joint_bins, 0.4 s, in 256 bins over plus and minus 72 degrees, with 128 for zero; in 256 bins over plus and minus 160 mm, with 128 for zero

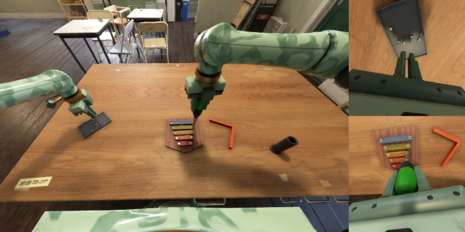R joints 107 30 -93 109 129 -107 103, 454 -96 214, 1 1 -100, 17 -99 -1, 34. L joints 93 60 -101 84 113 -83 -27, 534 406 71, 4 -4 -100, 96 27 3, 7. Torso joints 274. Base. Camera 167 -1 540, 60 -1 -80, -1 -100 0

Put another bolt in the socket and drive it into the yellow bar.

128 128 128 128 128 128 128 0 127 124 127 120 130 126 133 20 128 128 128 128
